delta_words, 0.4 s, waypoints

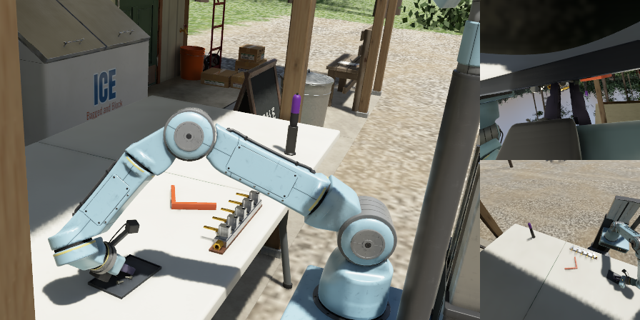R -199 702 1069, 46 65 61, -80 0 60, 13. Base. Camera 720, 3 36 93, 100 -9 0

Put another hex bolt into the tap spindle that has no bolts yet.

R tipaway 0 close 13 B500500500
